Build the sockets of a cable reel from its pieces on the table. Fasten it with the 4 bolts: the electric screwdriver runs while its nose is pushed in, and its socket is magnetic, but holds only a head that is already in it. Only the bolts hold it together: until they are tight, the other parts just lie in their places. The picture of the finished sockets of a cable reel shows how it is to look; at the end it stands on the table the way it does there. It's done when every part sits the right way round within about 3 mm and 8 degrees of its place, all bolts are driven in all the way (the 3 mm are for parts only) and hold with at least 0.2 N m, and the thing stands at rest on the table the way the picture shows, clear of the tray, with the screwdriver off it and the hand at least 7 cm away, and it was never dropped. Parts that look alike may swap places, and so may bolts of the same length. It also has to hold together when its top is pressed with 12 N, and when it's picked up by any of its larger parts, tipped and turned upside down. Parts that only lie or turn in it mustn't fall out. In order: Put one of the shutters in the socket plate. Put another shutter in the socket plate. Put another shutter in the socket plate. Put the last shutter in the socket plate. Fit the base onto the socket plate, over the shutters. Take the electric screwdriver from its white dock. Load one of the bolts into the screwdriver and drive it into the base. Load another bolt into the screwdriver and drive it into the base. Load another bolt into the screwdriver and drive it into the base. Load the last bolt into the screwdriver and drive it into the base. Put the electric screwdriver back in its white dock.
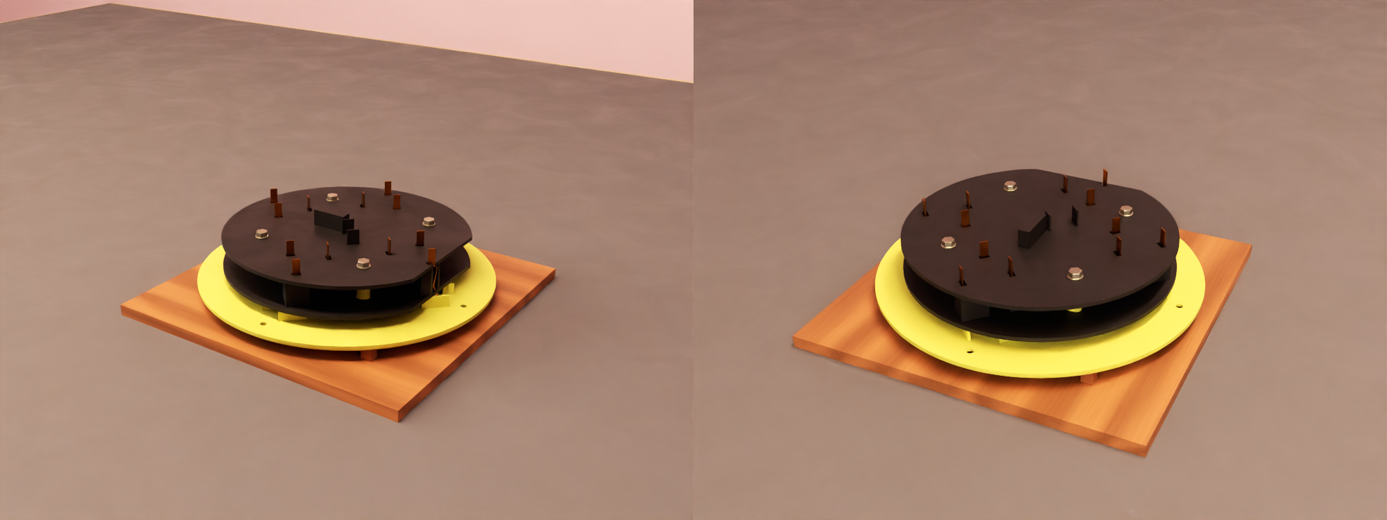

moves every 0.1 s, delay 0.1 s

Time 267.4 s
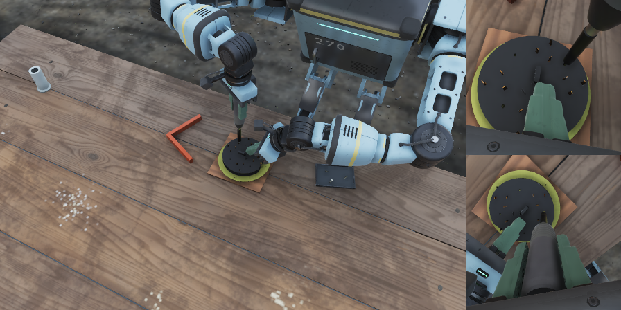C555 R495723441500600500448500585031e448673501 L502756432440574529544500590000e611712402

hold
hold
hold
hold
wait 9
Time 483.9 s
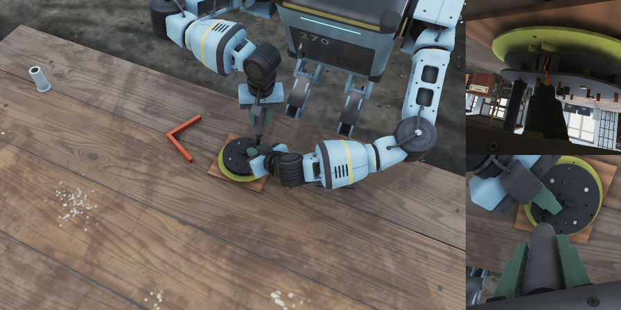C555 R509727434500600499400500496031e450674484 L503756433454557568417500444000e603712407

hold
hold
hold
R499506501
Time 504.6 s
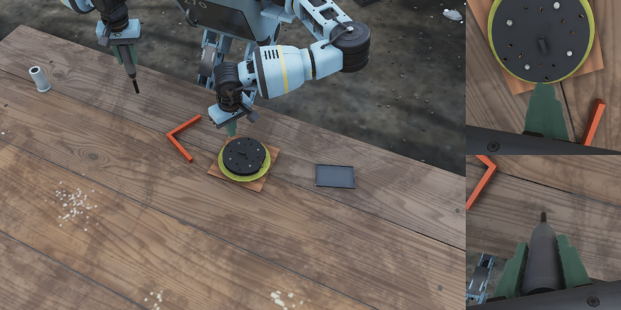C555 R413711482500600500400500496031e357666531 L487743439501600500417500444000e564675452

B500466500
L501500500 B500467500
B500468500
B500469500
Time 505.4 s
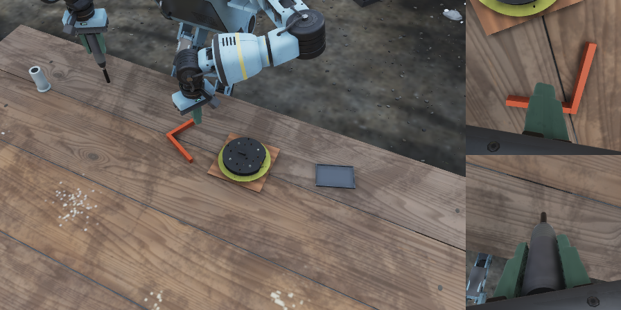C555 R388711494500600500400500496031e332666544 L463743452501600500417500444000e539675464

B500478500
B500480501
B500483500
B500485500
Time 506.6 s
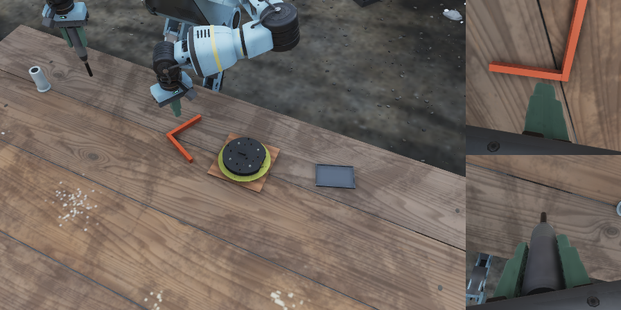C555 R374711501500600500400500496031e316666552 L448743459501600500417500444000e523675472

hold
hold
hold
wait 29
L500500500500500500540
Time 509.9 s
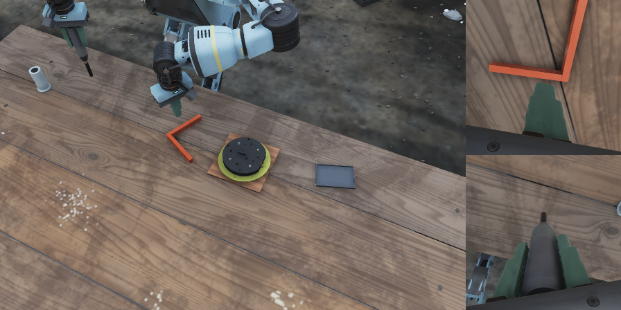C555 R374711501500600500400500496031e316666552 L448743459501600500417500444000e523675472

R496499501
R491499503
R481498505
R470497508
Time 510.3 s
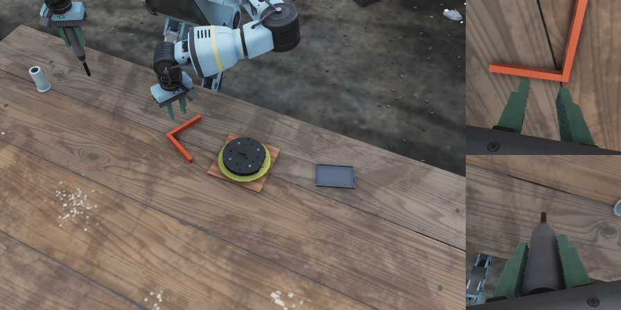C555 R371711502500600500400500496031e315666553 L448743459500600500417500444038e523675472

R460496511
R452496512
R448495512
R447495513
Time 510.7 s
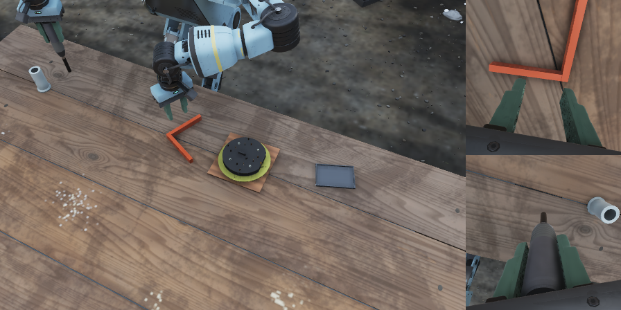C555 R352710506500600500400500496031e307668564 L448743459500600500417500444040e523675472

R448496513e486502535
R449497514 Le500500500
R457497512
R466497509
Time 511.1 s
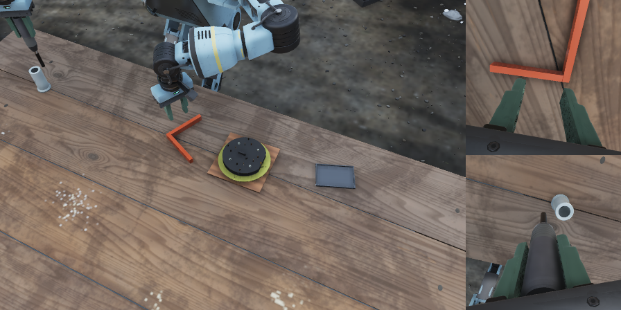C555 R330708512500600500400500496031e300669580 L448743459500600499417500444040e523676472

R477503506
R488501503
hold
R499500501
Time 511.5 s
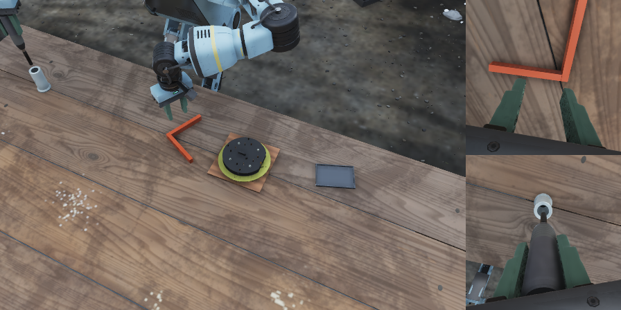C555 R321709514500600500400500496031e298670586 L448743459501600500417500444040e523675472

R500499500
hold
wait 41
R500500500
R500502500
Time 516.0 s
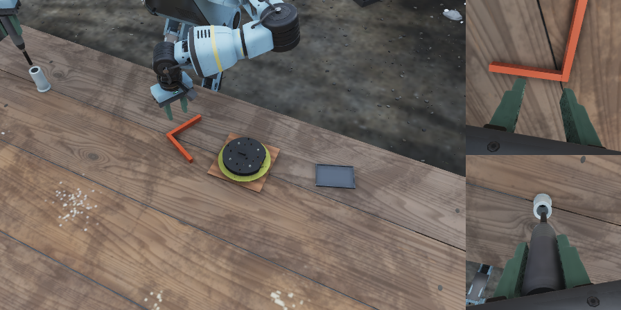C555 R321709514500600500400500496031e298670586 L448743459501600500417500444040e523675472

R500506500
R500511500
R500516500
R500522501
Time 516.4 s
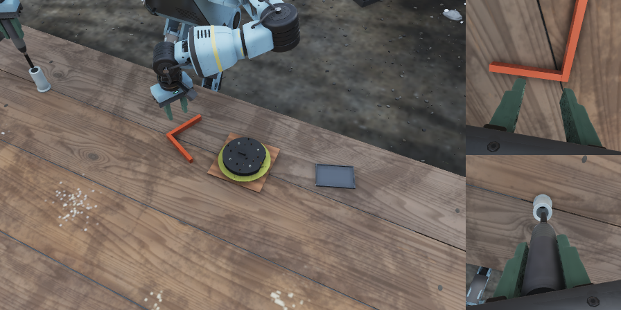C555 R321713514500600500400500496031e298672586 L448743459501600500417500444040e523675472

R501527501
R500529500
R500529499
R500526500
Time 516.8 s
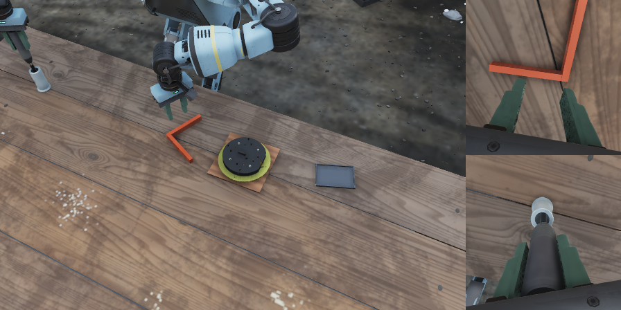C555 R321725514500600500400500496031e297676587 L448743459501600500417500444040e523675472

R500520500
R500514500
R500509500
R500505500
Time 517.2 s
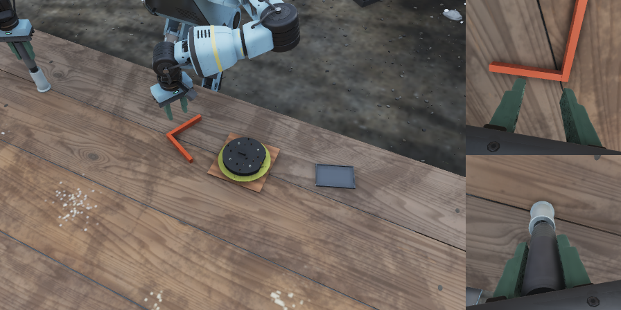C555 R321734514500600500400500496031e297680587 L448743459501600500417500444040e523675472

R499503501
hold
hold
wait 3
R499501501501500501525
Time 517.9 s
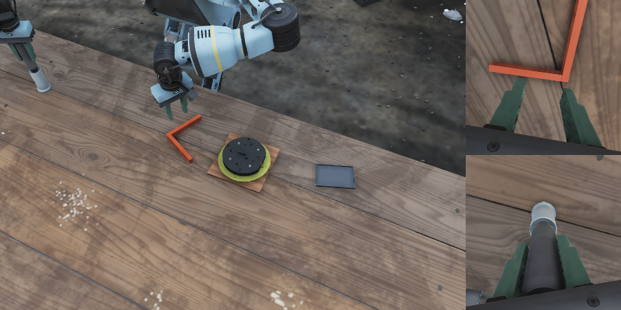C555 R321734514501600499400501496031e296681588 L448743459500600500417500444040e523675472

hold
hold
hold
R500498500
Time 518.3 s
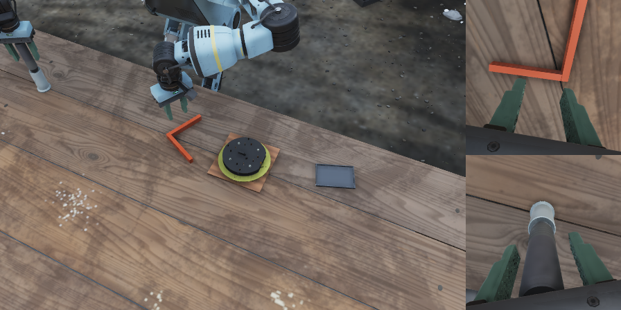C555 R321735514500600500400500496056e296681588 L448743459501600500417500444040e523675472

R500494500
R500487500
R500478500
R500470500
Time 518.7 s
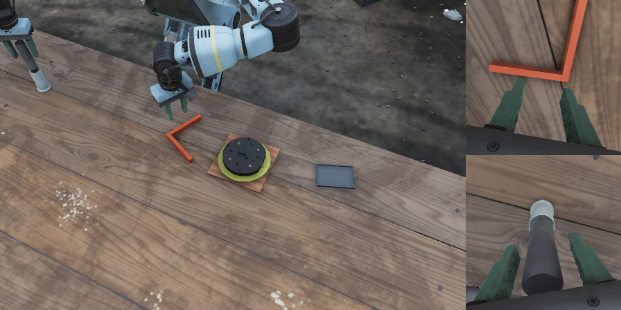C555 R321731514500600500400500496056e297680587 L448743459501600500417500444040e523675472

R500465500
R500463500e502483498
R500466500500500500500 Le500500500
R500474500e502488498
